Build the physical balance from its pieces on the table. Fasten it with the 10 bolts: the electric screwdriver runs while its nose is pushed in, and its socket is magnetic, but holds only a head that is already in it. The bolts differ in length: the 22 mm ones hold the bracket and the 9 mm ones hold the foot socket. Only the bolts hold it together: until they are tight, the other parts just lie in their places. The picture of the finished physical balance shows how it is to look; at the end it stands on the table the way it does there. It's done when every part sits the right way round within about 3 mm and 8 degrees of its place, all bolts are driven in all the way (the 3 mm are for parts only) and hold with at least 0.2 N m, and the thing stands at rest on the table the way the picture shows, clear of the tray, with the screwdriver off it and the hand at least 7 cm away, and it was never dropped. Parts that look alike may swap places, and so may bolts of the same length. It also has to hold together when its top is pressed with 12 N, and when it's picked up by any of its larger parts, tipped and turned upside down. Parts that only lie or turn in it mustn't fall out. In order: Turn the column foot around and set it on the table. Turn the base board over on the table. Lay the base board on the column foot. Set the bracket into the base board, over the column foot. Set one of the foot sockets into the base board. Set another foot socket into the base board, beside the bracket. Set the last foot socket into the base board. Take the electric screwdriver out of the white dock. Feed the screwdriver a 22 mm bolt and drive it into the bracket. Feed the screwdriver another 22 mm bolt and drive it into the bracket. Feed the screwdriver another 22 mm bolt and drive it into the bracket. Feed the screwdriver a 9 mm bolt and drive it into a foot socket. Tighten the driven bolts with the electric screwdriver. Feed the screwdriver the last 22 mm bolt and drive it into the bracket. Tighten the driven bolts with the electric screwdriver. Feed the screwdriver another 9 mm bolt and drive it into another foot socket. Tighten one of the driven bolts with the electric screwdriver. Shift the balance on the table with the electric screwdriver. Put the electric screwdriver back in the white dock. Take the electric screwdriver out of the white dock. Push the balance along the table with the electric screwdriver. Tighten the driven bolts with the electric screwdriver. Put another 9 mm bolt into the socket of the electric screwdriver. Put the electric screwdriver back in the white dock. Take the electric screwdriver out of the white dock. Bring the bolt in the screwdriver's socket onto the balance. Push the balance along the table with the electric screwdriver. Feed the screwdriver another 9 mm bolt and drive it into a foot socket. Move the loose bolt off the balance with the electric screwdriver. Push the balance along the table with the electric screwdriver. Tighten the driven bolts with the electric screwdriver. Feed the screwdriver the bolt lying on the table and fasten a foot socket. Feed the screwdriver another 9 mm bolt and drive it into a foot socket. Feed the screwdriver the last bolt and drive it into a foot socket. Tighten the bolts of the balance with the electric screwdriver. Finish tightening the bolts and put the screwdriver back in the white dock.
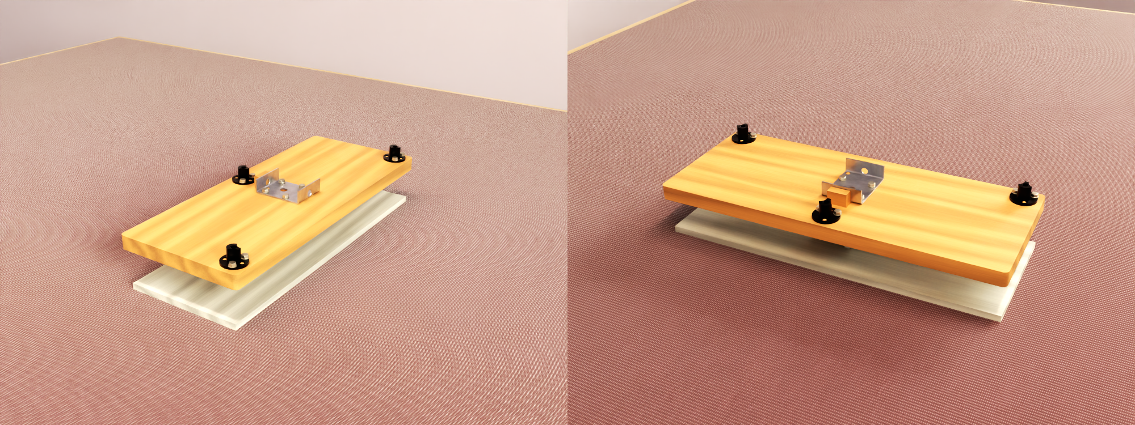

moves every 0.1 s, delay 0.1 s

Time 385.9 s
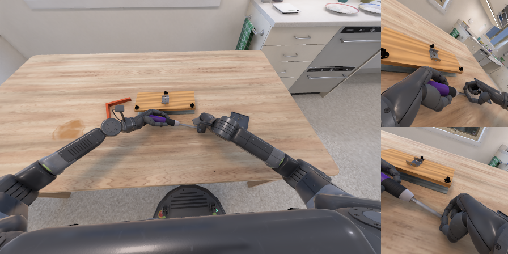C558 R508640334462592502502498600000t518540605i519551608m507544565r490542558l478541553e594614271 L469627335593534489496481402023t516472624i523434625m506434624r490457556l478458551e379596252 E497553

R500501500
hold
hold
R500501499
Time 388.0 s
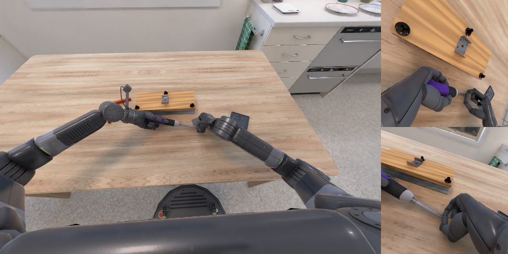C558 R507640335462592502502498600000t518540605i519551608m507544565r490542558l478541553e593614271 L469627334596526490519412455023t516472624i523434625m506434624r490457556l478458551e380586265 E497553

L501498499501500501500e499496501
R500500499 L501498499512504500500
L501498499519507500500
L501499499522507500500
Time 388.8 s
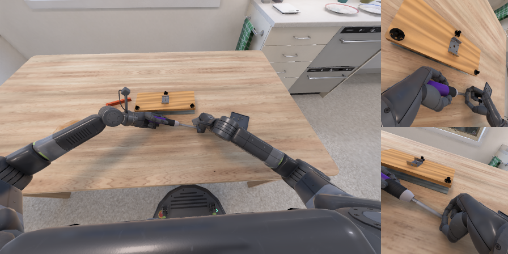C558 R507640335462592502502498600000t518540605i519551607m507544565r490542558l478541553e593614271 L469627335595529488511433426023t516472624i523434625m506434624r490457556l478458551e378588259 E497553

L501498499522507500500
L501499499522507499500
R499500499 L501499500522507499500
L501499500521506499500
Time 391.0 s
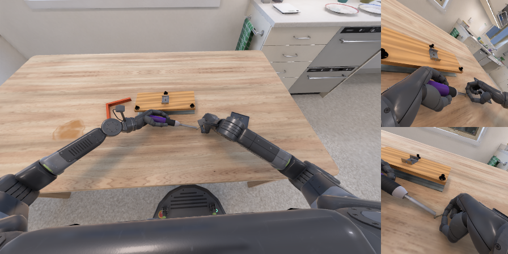C558 R513641334462592502502498600000t517540606i519551608m506544571r490541562l479540557e598612269 L469627335593534489495481402023t516472624i523434625m506434624r490457556l478458551e379596252 E497553

Rr500499501
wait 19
Lt500479493
hold
hold
hold
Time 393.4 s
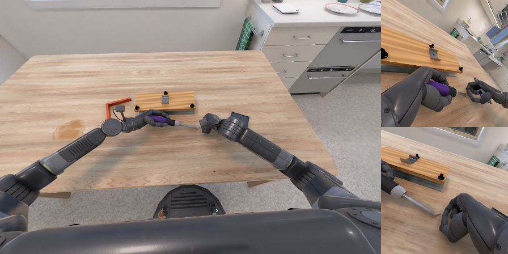C558 R513641334462592502502498600000t517540606i519551608m506544571r490540563l479540557e598612268 L469627335593534489495481402023t516472624i523434625m506434624r490457556l478458551e379596252 E497553

hold
hold
hold
hold
Lt501479493
hold
hold
hold
hold
hold
hold
hold
Lm500510496
hold
hold
hold
hold
hold
hold
hold
hold
hold
hold
hold
hold
hold
hold
hold
hold
hold
Lt502479493
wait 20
Lt501480493
hold
L500498499
L499496500
L499493500
L499489500
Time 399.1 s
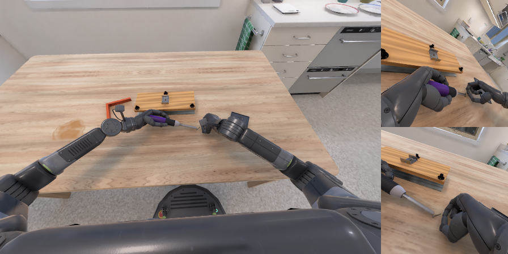C558 R513641334462592502502498600000t517540606i519551608m506544571r490540563l479540557e598612268 L469627335593534489495481402023t515472624i523434625m506434624r490457556l478458551e379596252 E497553

L497488500e495492501
L491489500
L485492500
L479493500
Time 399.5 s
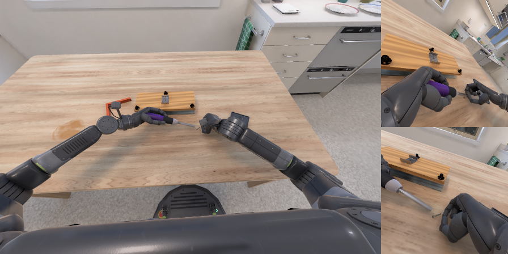C557 R517642336462592503503498600000t517540606i519551608m506544571r490540563l479540557e601613269 L469624337593535487494481402023t515472624i523434625m506434624r490457556l478458551e379594255 E497553

L477495500
L480496501
L487497501
L493497501
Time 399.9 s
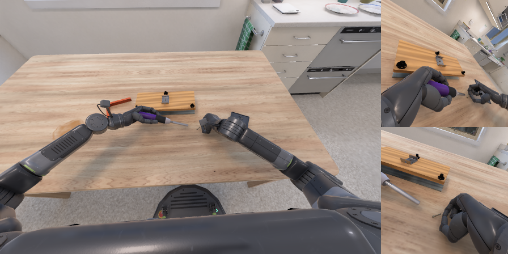C558 R513641334462592502502498600000t517540606i519551608m506544571r490540563l479540557e599612268 L458622335593534489495481402023t515472624i523434625m506434624r490457556l478458551e375592248 E497553

hold
L501499499500500499500
L501499499
hold
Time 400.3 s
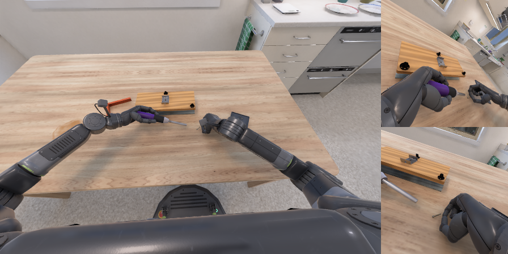C558 R513641334462592502502498600000t517540606i519551608m506544571r490540563l479540557e599612268 L457622335593534489495481402023t515472624i523434625m506434624r490457556l478458551e375592248 E497553

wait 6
R501497500
R501495500
R500490500
R500486499500498500500 Lt502479493
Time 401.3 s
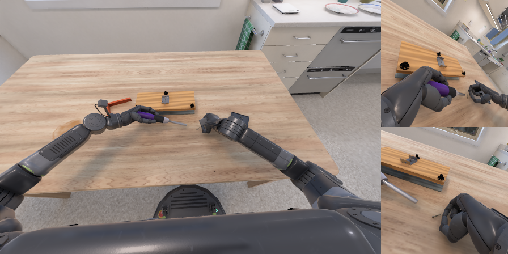C558 R514640334462592502502498600000t517540606i519551608m506544571r490540563l479540557e599611269 L457622335594534489495481402023t515472624i523434625m506434624r490457556l478458551e375592248 E497553

R499483499501494499500
R499483501501489497500
R498486502502484496500i500500499m500500501l500500501
R497490503502480495500i500502500m500500502r500500502
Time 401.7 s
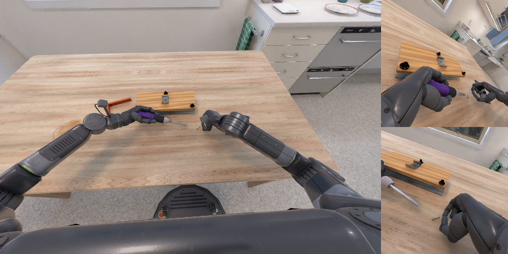C558 R513634334463593500494497600000t517540606i519551608m506544571r490540563l479540557e600609272 L457621335594534489495481402023t515472624i523434625m506434624r490457556l478458551e375592248 E497553

R497494502502476494500t500497501i499506500m500500502l500500502
R497496502502474493500t500499500i499503500m500500502r500500502
R497498503503474493500t500497500i499505500m500500502l500499502e506480518
R497499502503475494500i500502500
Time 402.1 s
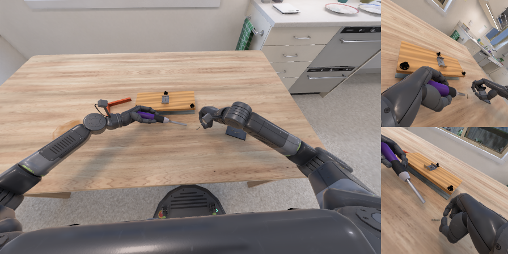C558 R512632335473596493463496593000t517538606i519555608m507544573r490540565l479540559e602602278 L457622335594534489495481402023t515472624i523434625m506434624r490457556l478458551e375592247 E497553

R497499501502479495500t500497500i500503500
R498499501501483496500
R499499500501488498500
R500499500501492499500
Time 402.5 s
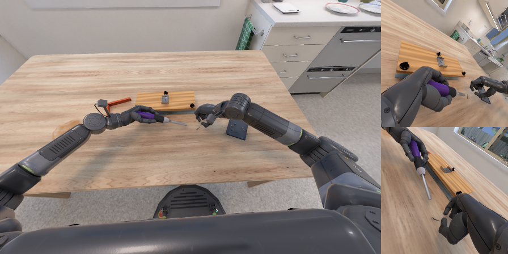C558 R511632336483598489437498577001t517535606i519559608m507544575r490540566l478539560e602596284 L457621335594534489495481402023t515472624i523434625m506434624r490457556l478458551e375592247 E497553

R500499499
hold
hold
hold
hold
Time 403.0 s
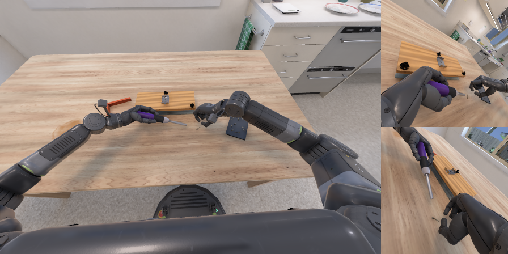C558 R511632336484598489431498573001t517535606i519559608m507544575r490540566l478539560e602595285 L457621335594534489495481402023t515472624i523434625m506434624r490457556l478458551e375592247 E497553

hold
hold
hold
hold
Lt503479493
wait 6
R499501498500499499500
R498504496
R496508494
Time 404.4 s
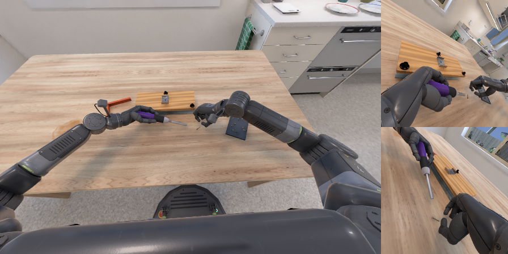C558 R511632336485598488431498572001t517535606i519559608m507544575r490540566l478539560e602595285 L457621335594534489495481402023t516472624i523434625m506434624r490457556l478458551e375592247 E497553

R495512492501498500500
R494514492
R496513494500498500500
R498510496
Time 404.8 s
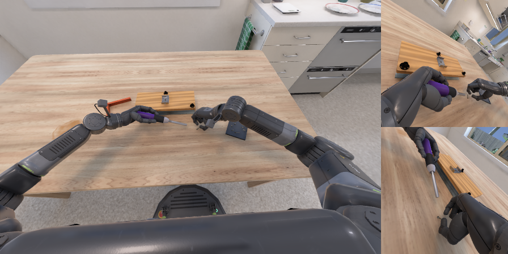C558 R508637334486598489429498571001t517535606i519559608m507544575r490540566l478539560e601598284 L457621335594534489495481402023t516472624i523434625m506434624r490457556l478458551e375592247 E497553

R499506498
hold
R500500500
hold
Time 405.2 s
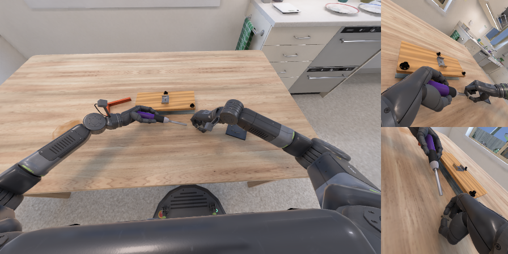C558 R508640333486598488429498570001t517535606i519559608m507544575r490540566l478539560e600599283 L457621335594534489495481402023t516472624i523434625m506434624r490457556l478458551e375592247 E497553

Lt502479493
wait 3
R501500499
R501501499
R501502499
R501502499
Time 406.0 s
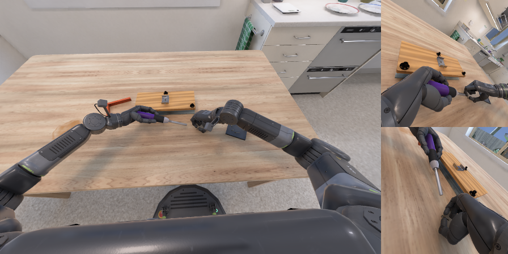C558 R508641333486598488429498570001t517535606i519559608m507544575r490540566l478539560e600599283 L457621335594534489495481402023t516472624i523434625m506434624r490457556l478458551e375592247 E497553

R501502499
hold
R501499499t500500501
hold
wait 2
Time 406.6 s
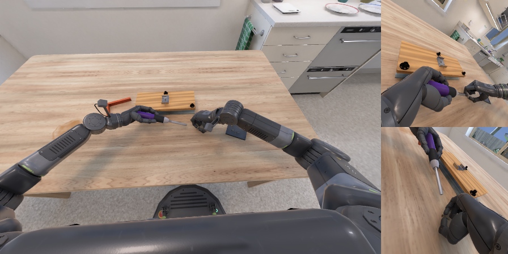C558 R508641333486598488429498570001t517535606i519559608m507544575r490540566l478539560e600599283 L457621335594534489495481402023t516472624i523434625m506434624r490457556l478458551e375592247 E497553

hold
Rt500499501
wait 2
R500502500
Rt500504500i500495500
hold
Ri500495500
R500502499i501495500 Li499510497
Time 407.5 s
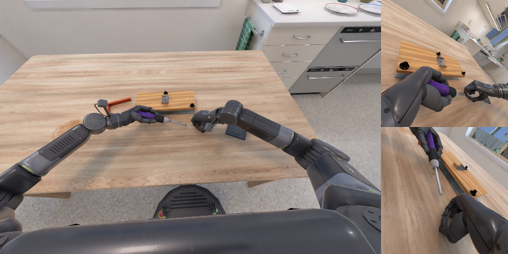C558 R508641333486598488429498570000t518538606i519555608m507543574r490540566l478539560e600599283 L457621335593534489495481402023t516472624i523434625m506434624r490457556l478458551e375592248 E497553

hold
Rt500502501
Rt500500499i500499499m500500499l500500499
Rt500501498i500498498m500500497r500500498l501500498
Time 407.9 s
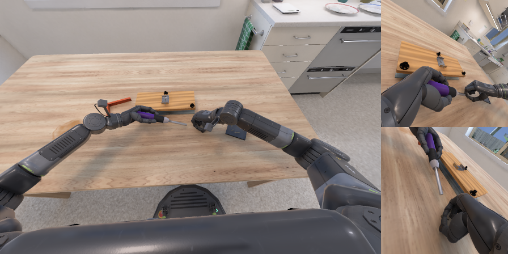C558 R508641333486598488429498570000t518538606i519552608m507543574r490540566l478539560e600599283 L457621335593534489495481402023t516472624i523434625m506434624r490457556l478458551e375592248 E497553

R501500499t500501499r500500497l501500497
R501496499t500502499m500500497r500500497
R501492499i500498500m500500497r500500497l500500497
R500489499m500500497r500500497
